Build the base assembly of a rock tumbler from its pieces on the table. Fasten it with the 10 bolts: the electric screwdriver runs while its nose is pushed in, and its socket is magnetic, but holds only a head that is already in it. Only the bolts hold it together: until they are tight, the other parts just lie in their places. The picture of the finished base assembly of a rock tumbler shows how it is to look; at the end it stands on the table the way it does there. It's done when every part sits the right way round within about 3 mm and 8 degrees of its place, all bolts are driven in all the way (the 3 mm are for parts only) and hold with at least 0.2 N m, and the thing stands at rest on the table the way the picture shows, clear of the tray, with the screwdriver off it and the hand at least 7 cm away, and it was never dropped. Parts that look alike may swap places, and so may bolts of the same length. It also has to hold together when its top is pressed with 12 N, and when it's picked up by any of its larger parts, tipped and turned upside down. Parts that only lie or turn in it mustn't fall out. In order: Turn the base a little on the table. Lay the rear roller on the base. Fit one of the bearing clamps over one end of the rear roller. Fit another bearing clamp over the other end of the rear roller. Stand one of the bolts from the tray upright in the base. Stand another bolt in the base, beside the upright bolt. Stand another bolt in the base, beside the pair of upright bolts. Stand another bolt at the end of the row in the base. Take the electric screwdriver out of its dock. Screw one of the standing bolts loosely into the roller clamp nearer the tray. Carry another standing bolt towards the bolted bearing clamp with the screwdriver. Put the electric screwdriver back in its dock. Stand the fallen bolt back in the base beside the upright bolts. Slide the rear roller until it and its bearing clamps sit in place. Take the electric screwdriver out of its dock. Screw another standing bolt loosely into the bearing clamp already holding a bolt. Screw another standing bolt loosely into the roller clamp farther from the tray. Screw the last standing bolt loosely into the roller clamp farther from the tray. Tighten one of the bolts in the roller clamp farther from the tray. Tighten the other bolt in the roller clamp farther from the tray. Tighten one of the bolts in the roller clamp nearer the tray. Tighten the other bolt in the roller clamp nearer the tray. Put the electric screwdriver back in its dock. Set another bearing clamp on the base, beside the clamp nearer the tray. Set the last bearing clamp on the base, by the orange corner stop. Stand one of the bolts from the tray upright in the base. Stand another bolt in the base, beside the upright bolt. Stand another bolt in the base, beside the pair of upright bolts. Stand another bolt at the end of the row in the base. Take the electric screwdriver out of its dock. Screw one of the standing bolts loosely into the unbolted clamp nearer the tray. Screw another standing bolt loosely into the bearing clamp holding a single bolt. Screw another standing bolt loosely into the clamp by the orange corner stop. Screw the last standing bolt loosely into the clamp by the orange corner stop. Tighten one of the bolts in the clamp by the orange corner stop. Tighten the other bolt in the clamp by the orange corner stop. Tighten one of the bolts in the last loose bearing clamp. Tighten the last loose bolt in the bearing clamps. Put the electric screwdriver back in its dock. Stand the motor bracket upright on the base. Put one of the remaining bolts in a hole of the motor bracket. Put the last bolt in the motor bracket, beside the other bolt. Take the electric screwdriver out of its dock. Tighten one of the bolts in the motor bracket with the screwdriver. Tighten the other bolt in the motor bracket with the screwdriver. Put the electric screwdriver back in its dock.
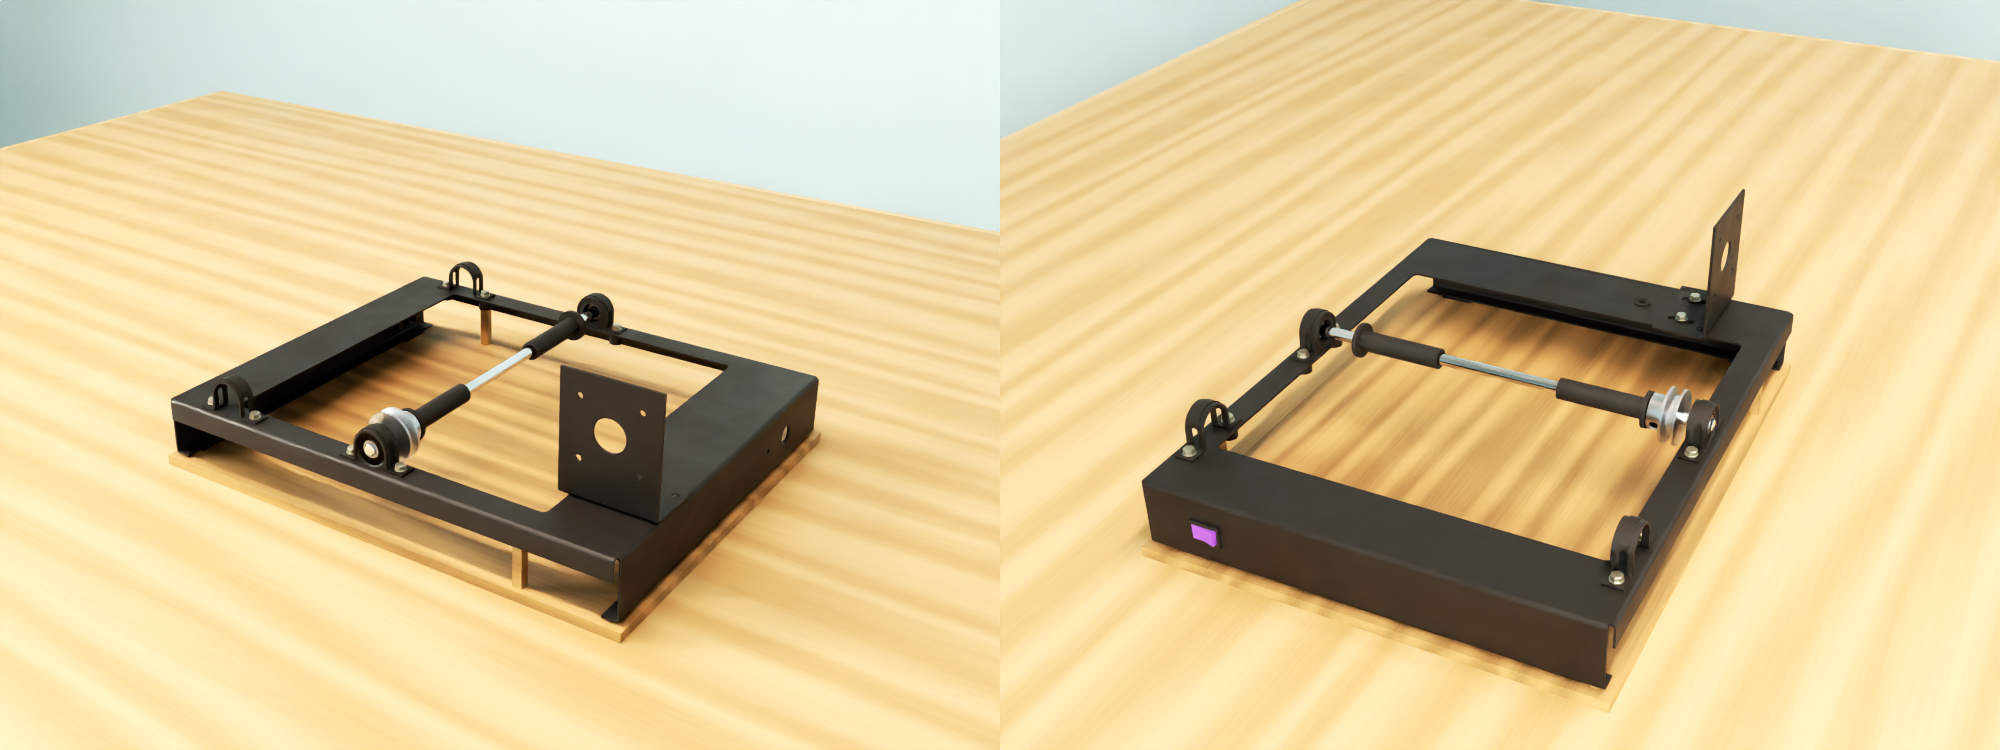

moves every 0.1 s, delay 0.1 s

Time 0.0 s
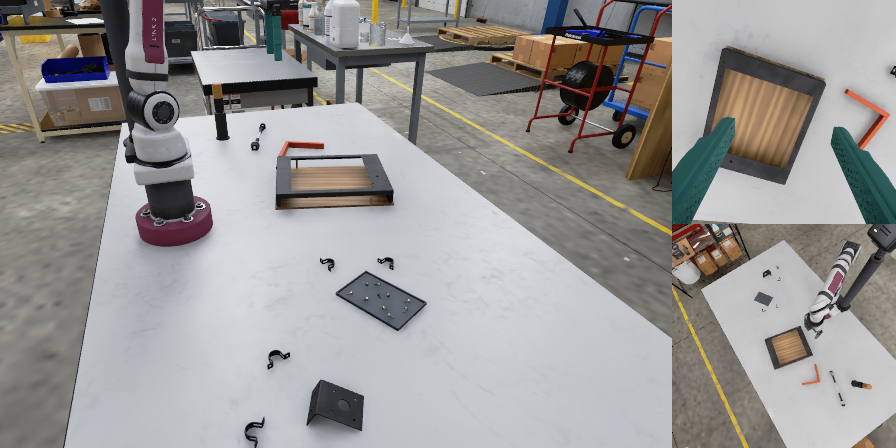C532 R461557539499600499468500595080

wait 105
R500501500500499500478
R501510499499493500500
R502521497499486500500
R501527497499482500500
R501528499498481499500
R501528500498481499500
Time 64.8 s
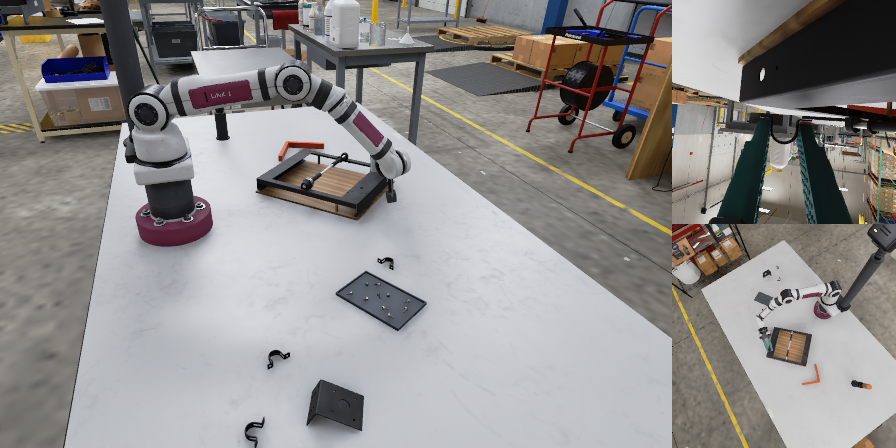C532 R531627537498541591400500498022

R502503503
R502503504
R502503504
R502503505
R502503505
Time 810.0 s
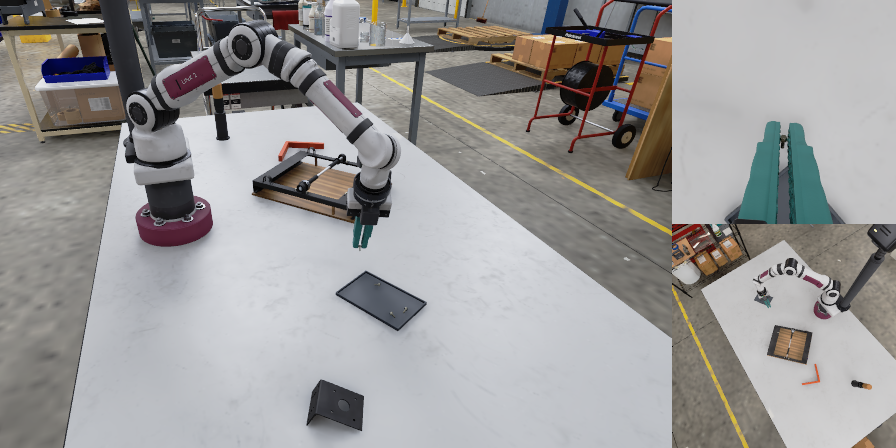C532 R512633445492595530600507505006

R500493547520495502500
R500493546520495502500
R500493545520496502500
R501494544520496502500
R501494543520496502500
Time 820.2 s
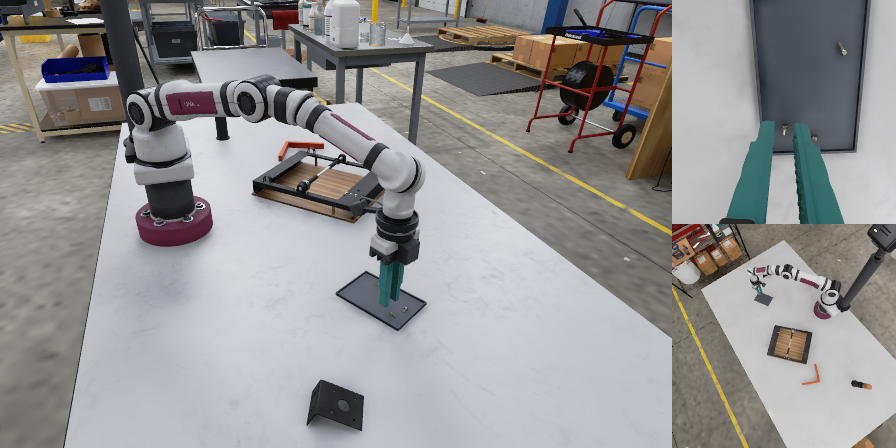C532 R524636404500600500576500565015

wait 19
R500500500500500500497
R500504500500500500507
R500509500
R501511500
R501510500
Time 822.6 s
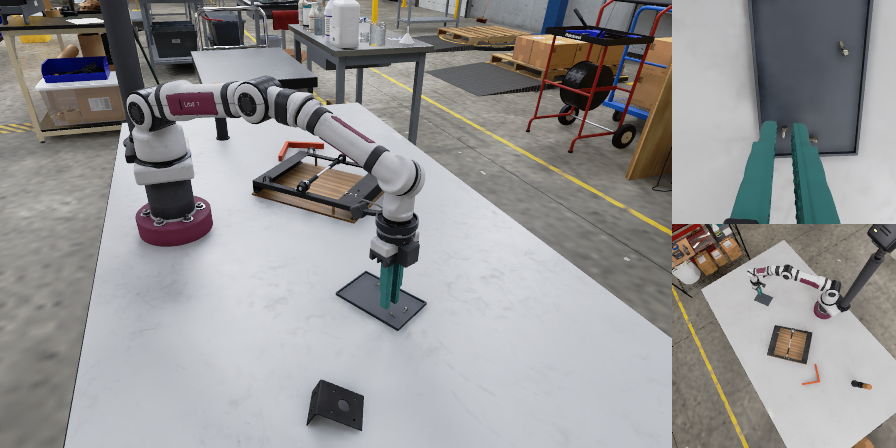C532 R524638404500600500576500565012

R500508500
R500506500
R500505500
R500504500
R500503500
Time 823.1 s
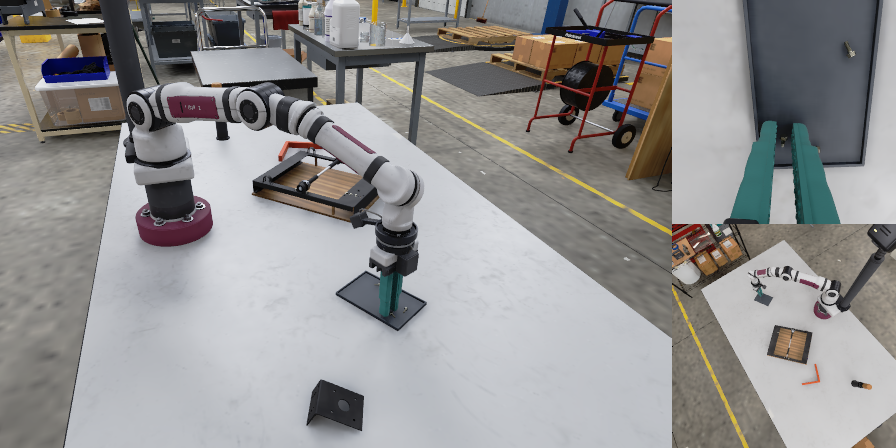C532 R524643404500600500576500565012

hold
hold
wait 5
R501500500
hold
hold
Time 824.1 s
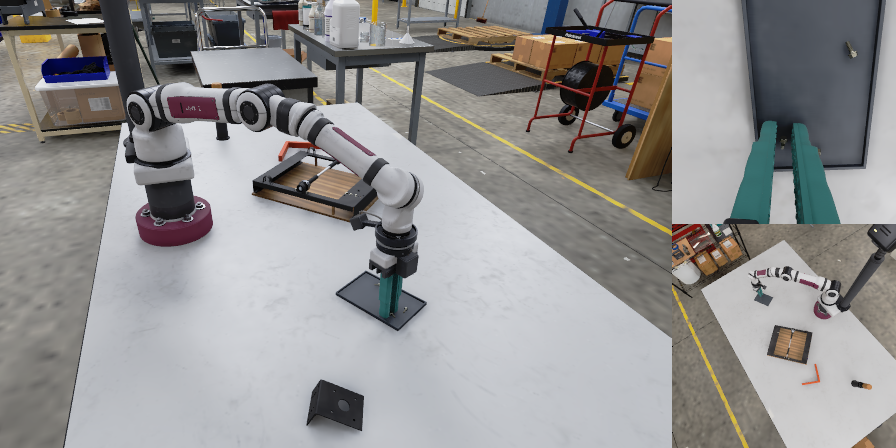C532 R524643404500600500576500565012

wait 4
R500500500500500500497
hold
hold
hold
R500500500500500500497
hold
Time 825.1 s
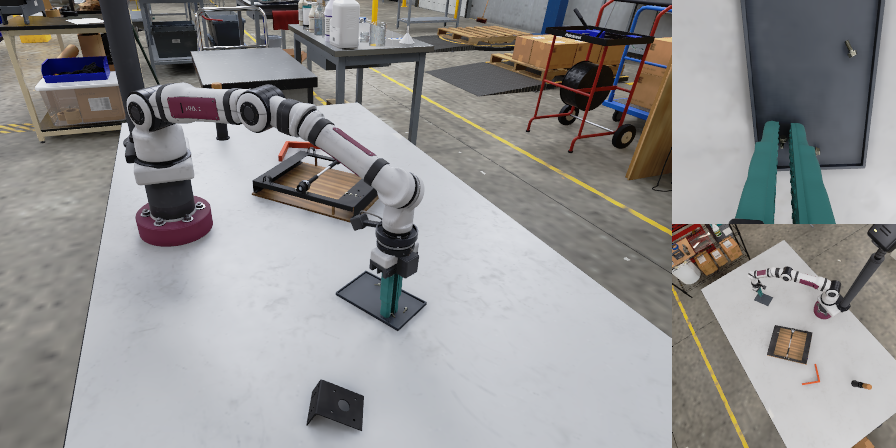C532 R524643404500600500576500565007

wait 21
R500499501
R500494505502501500500
R500489512504501500500
R499486522507503501500
R498486532510504503500
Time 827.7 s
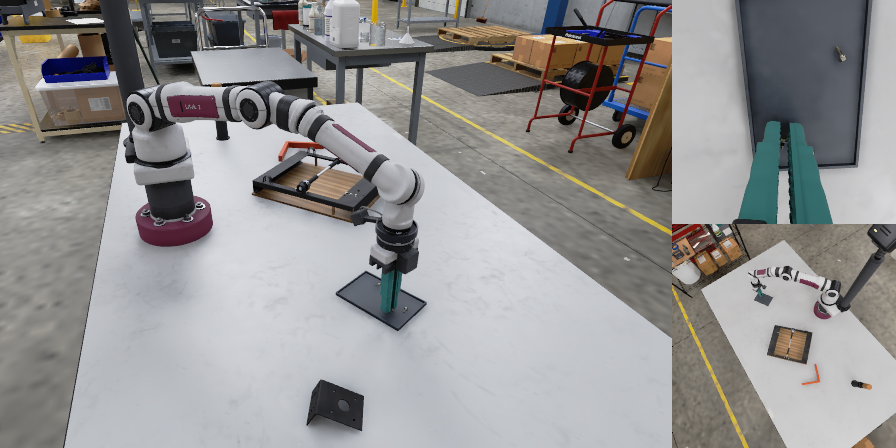C532 R524642405500600502576499565006

R496486540513505504500
R495487545515506504500
R494488549517507504500
R494489551518506505500
R494490551518506506500
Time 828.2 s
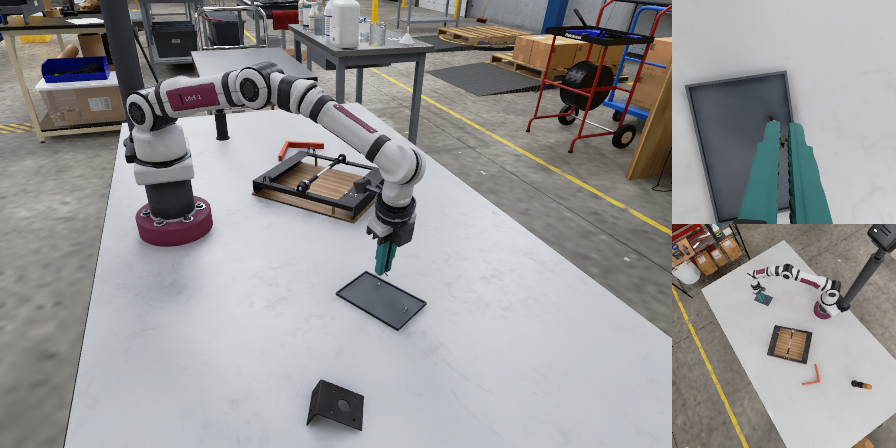C532 R522634427495597525583489555006

R495491551517506507500
R496492551518505508500
R496492550518505508500
R496493550517505508500
R495493549517504508500
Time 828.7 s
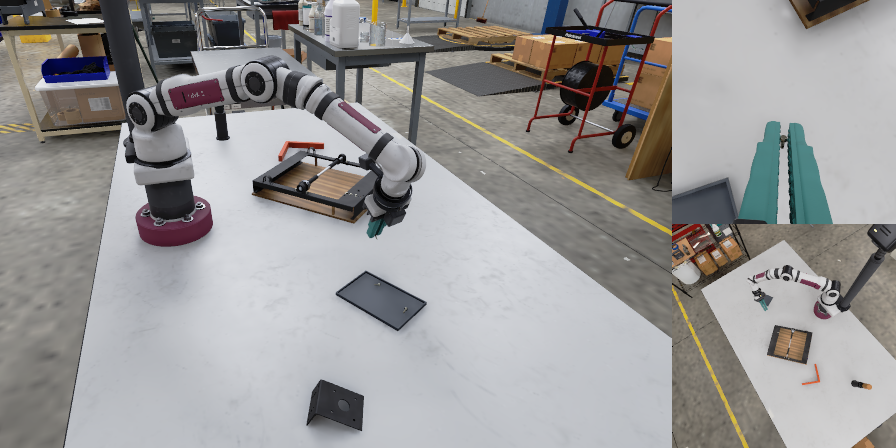C532 R520629454488584553589485543006

R494493547517504509500
R494493546517503510500
R497494546517503510500
R498495546516503510500
R498496544515502510500
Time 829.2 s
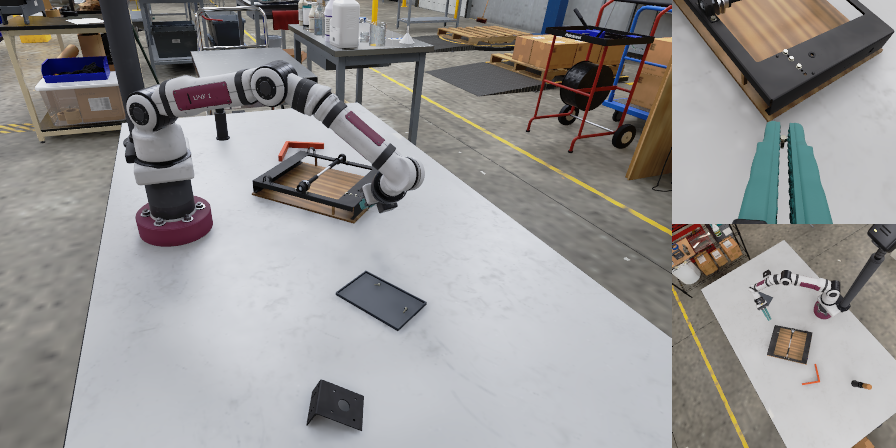C532 R517626479480562576594490533006

R498498541514501510500
R497500535512501509500
R497501527510501507500
R498504518507501505500
R499507511504501503500
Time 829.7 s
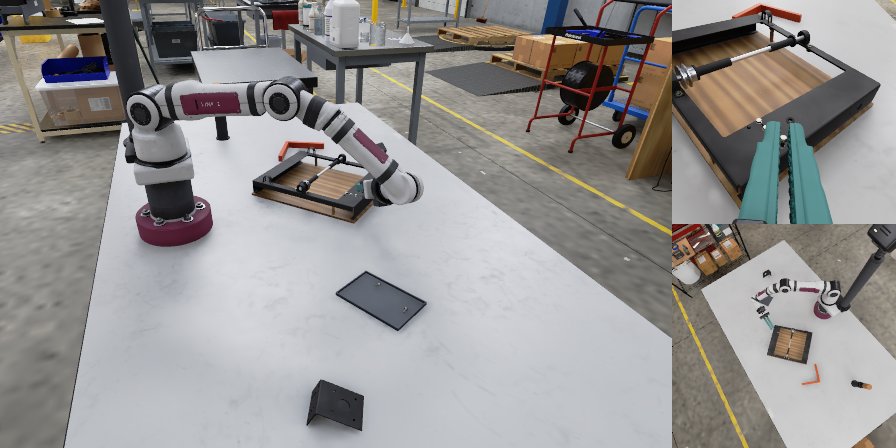C532 R516625498473540588595499530006

R500509506
R501508502501500500500
R500505500
hold
R500500500
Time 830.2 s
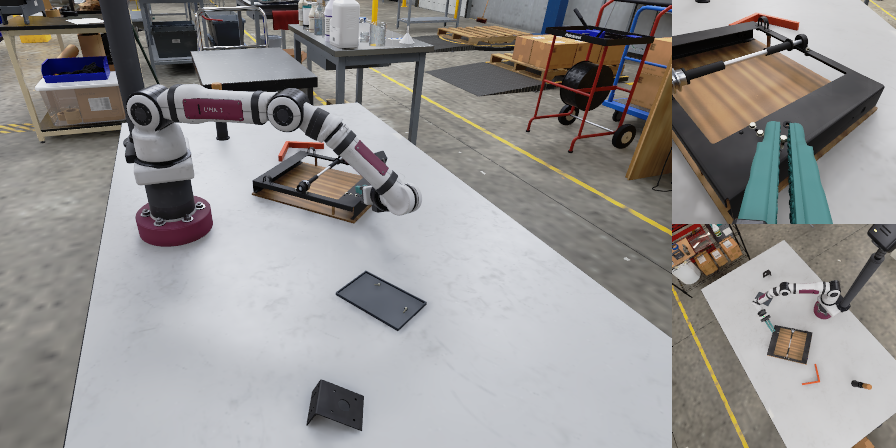C532 R516628501473536589596500529006

hold
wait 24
R499501499
R498502499
R499503500
R500503500
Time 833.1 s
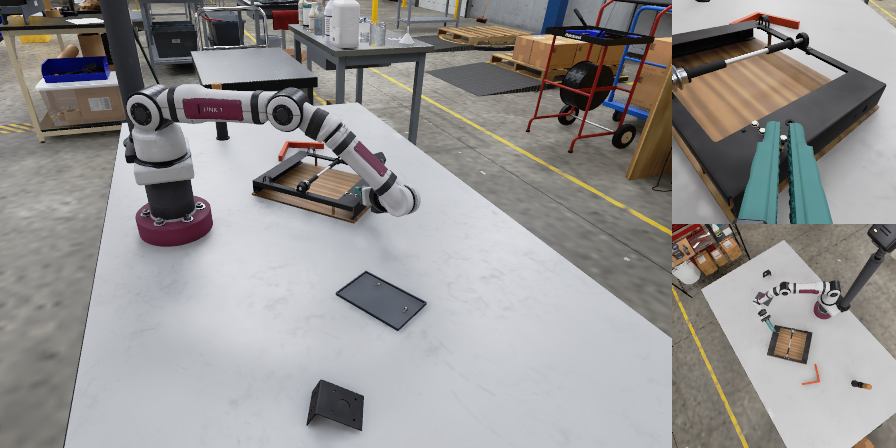C532 R515629501473536589596500529006

R500503500
R500503500
R500503500
hold
hold
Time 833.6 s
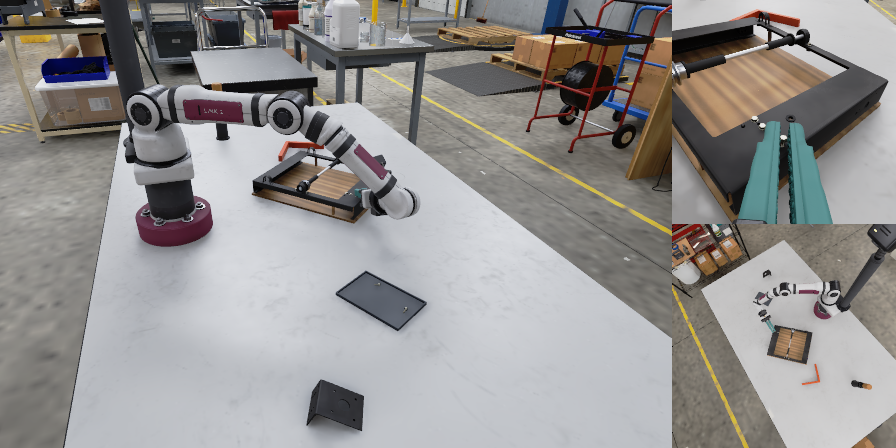C532 R515631501473536589596500529006

hold
hold
hold
hold
hold
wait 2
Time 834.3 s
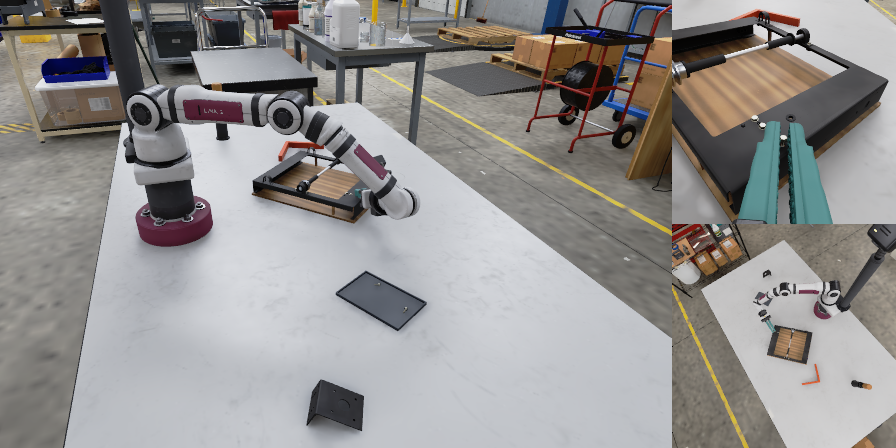C532 R515631501473536589596500529006

hold
hold
hold
hold
hold
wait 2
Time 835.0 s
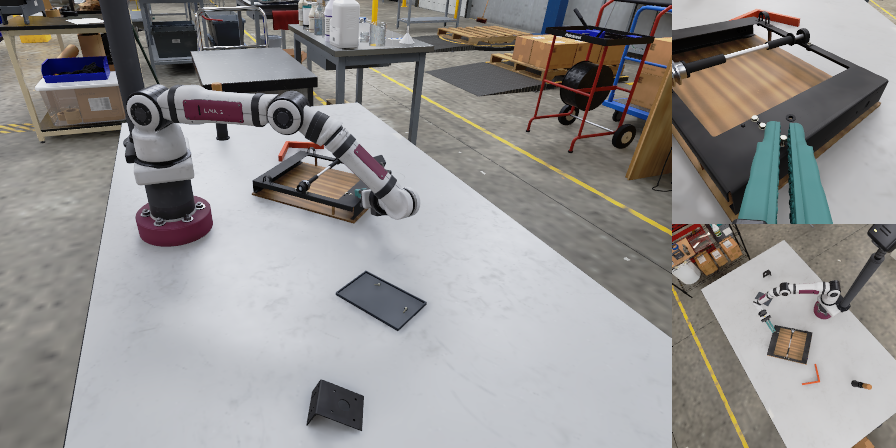C532 R515631501473536589596500529006

hold
hold
hold
hold
hold
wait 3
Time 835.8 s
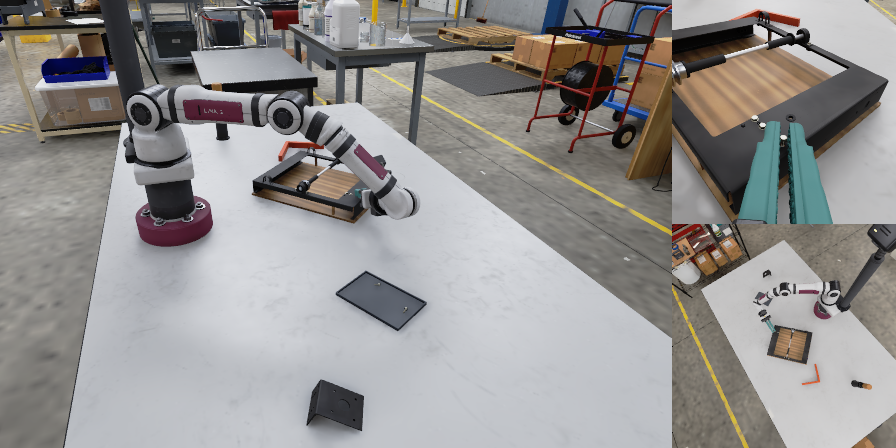C532 R515631501473536589596500529006

hold
hold
hold
hold
hold
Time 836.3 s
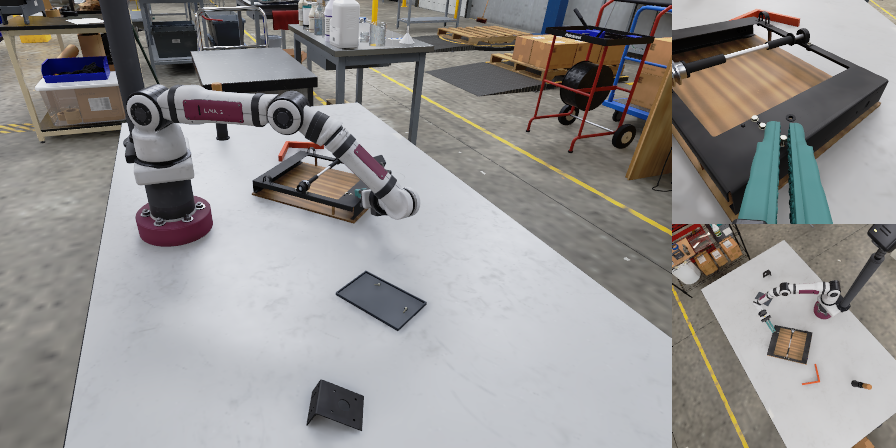C532 R515631501473536589596500529006

hold
hold
hold
hold
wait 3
R500500500500500500507
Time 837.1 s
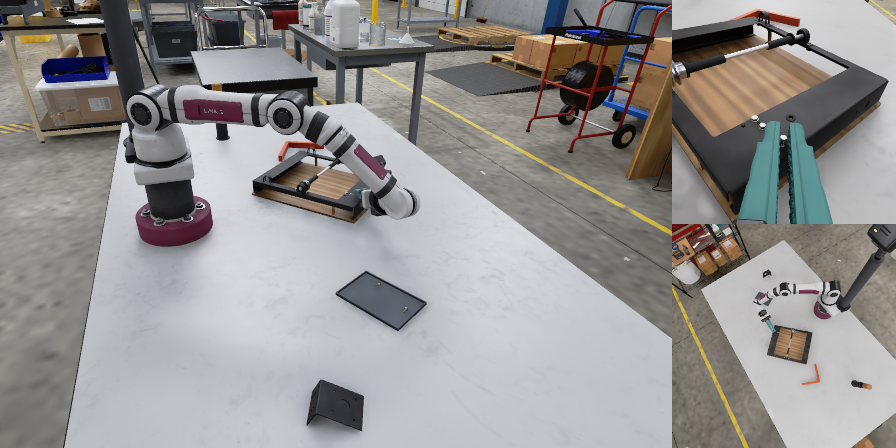C532 R515631501473536589596500529006

hold
hold
hold
R500499500
R499497500
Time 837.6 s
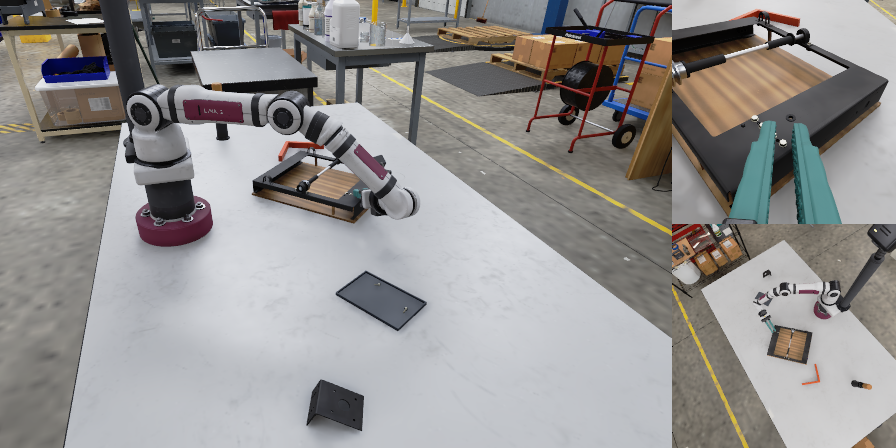C532 R515631501473536589596500529013

R499494500
R500491500
R498489503500500501500
R492487510500500504500
R486485518500500506540
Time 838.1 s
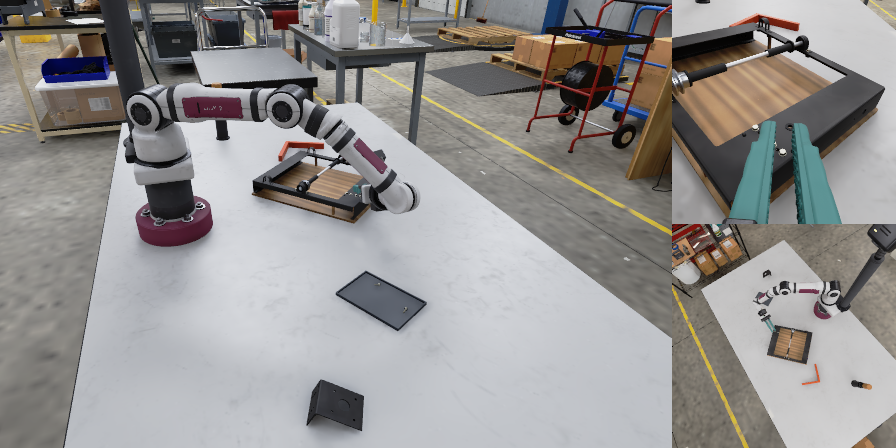C532 R515628501473536589596500529013

R479483525500500508540
R473482531500499509540
R469483535499499509540
R467484537498498509540
R467484538497497508528
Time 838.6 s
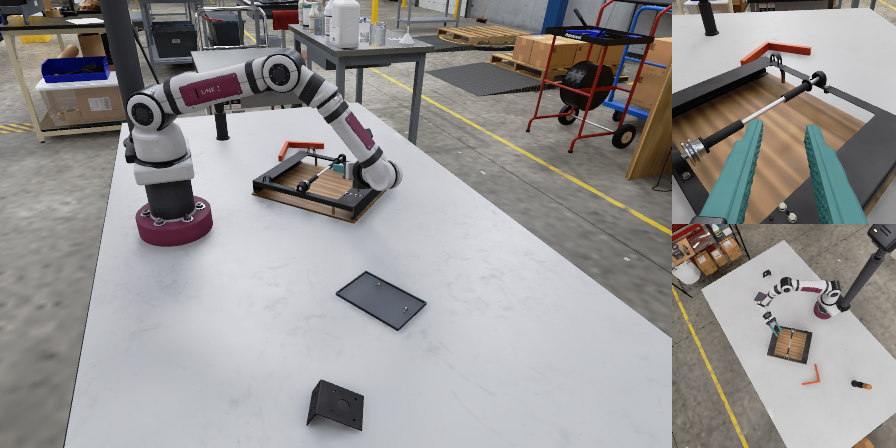C532 R503618515469533589595513528042

R468484539497497507500
R467485540496496505500
R465486540496496504500
R465487539495495502500
R465488539495495500500
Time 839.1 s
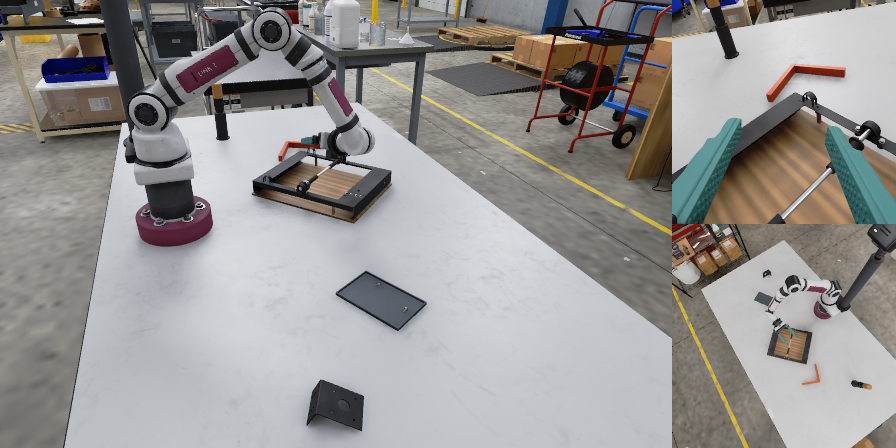C532 R485611536461536585591525531070

R466489538495494499500
R467490537496494498500
R467490537496493497500
R466489537497493496500
R466488537497494495500
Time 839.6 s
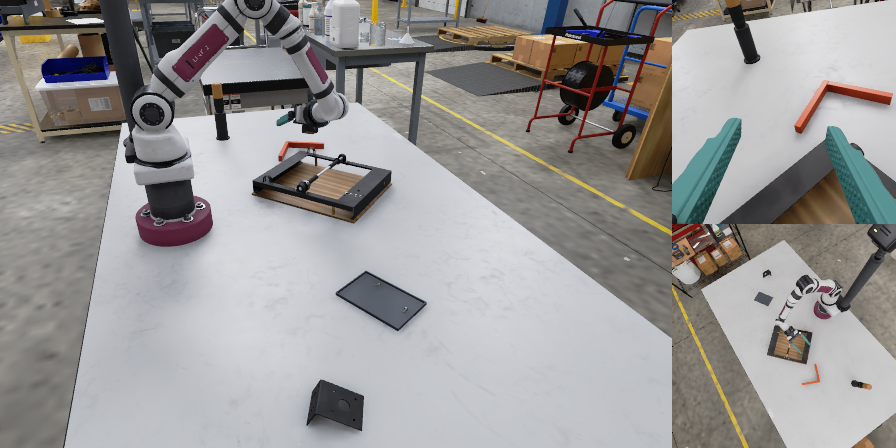C532 R469605554455544578589526537070

R467488537498494494500
R467489538499493494500
R466490539499494494500
R466490540500495494500
R467490539501495494500
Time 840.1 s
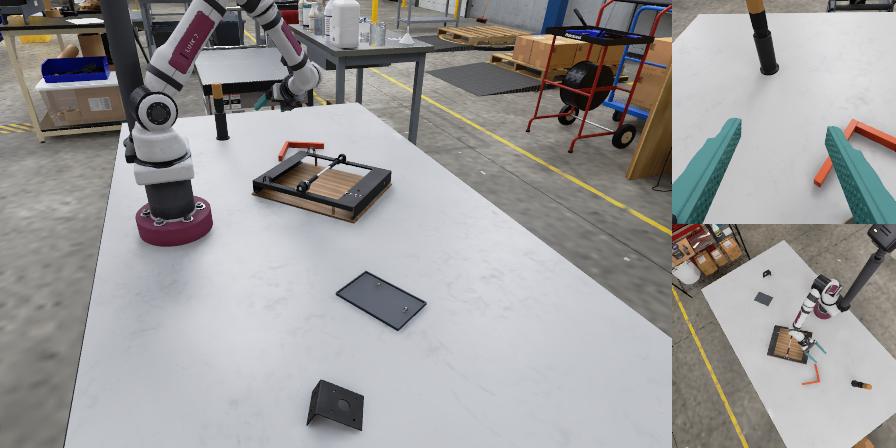C532 R449599576451553569586519547070

R467490537502495494500
R466490536502496495500
R466491537502497495500
R466492538503497496500
R467493538503498497500
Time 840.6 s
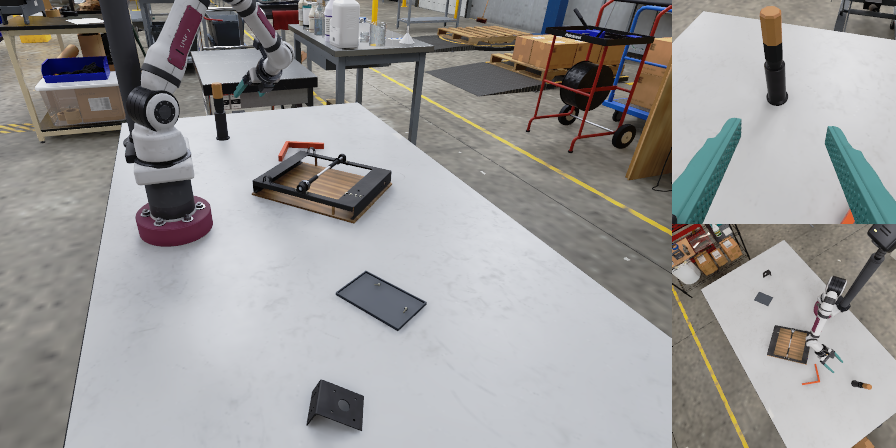C532 R431595595451558565583509555070

R467493539503499497500
R466494539503500498500
R467496536503500498500
R470498532503500499500
R474500528503501500500
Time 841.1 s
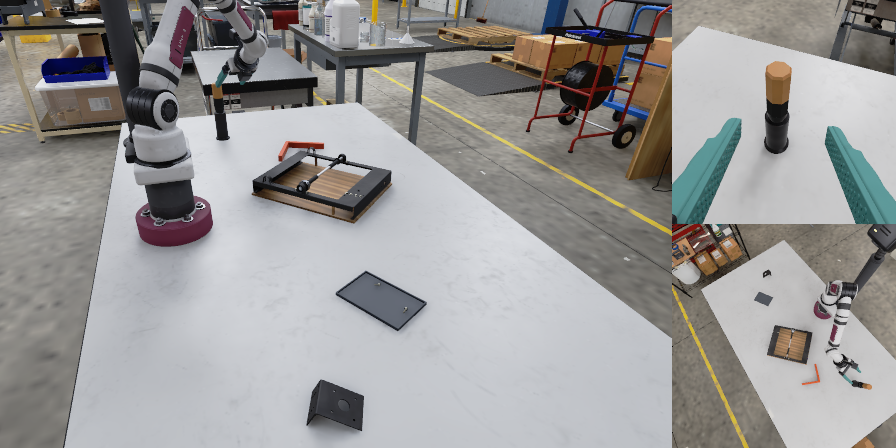C532 R413592615453558566582503557070

R478500524503501500500
R484500519502501500500
R492499510
hold
hold
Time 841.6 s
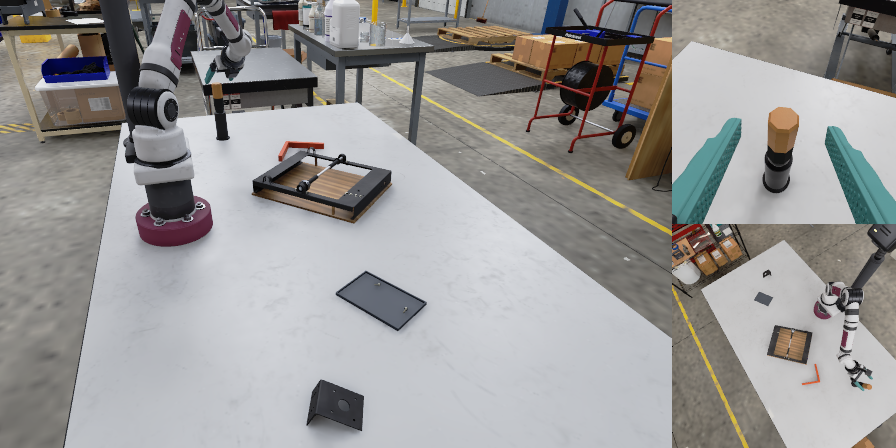C532 R403592626453556568583501556070

R500500501501500500500
hold
hold
hold
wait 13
R500500500500500500480
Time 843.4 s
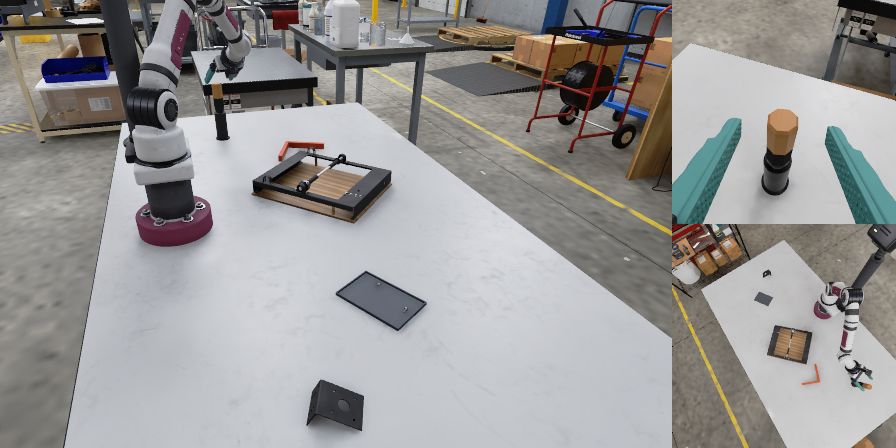C532 R403592626453556569583500556070

R498507502
R496517505
R495525507
R495530508
R495530508
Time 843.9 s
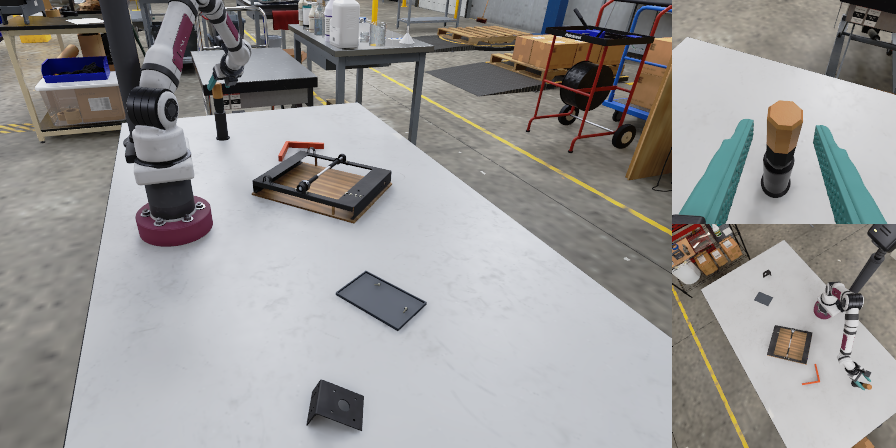C532 R402600628453556569583500556050

R495527507
R495523506
R497519505
R498515504
R498513503
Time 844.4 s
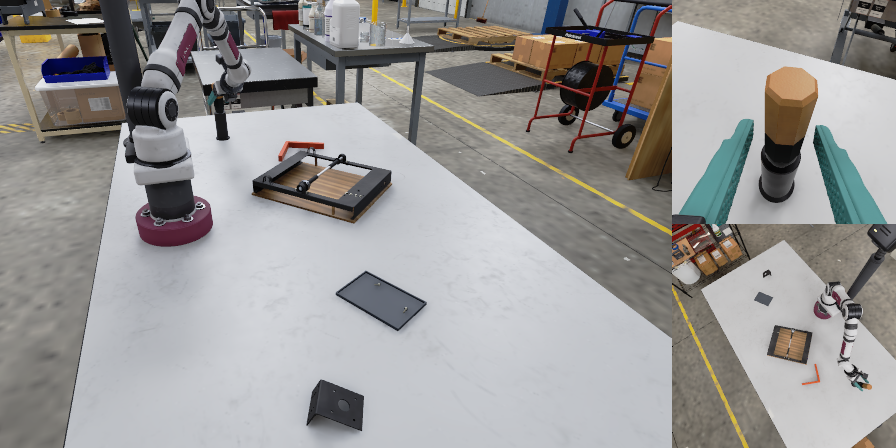C532 R399613632453556569583500556050

R499509502
hold
hold
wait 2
R499500500500500500460
R499500500500500500460
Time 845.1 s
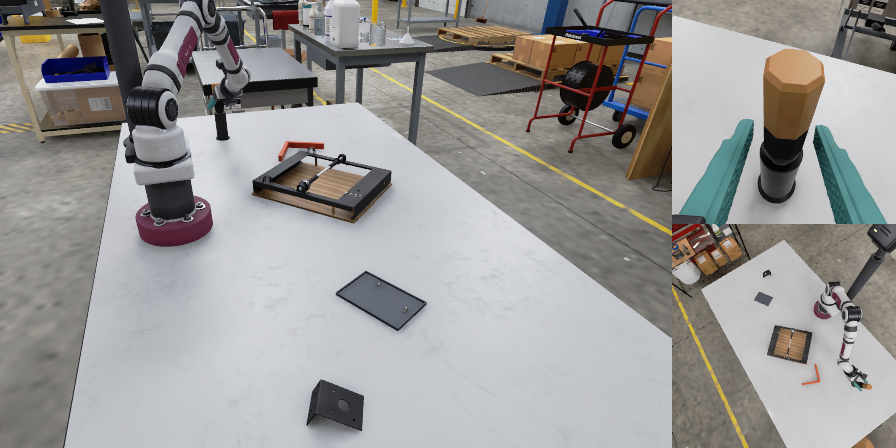C532 R399616632453556569583500556050

R500500500500500500460
R500500500500500500460
R500500500
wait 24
R500496500
R500488500
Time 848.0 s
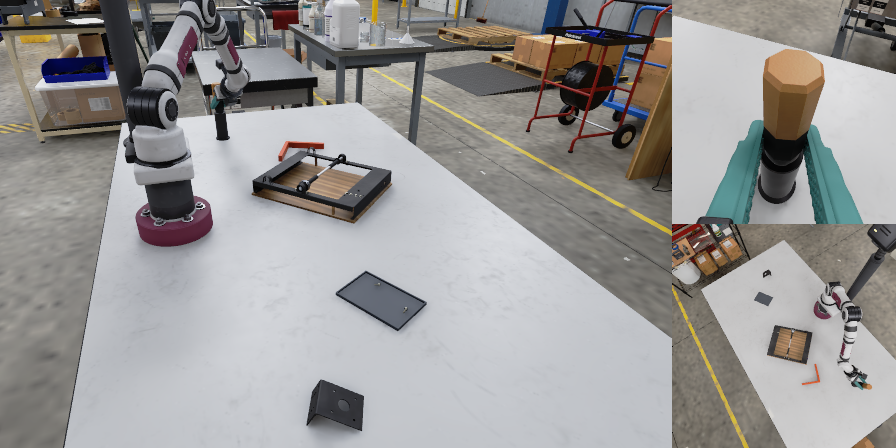C532 R399616632454556569583500556030

R500476500
R500467500
R500459501
R501454501
R504451499501500500500
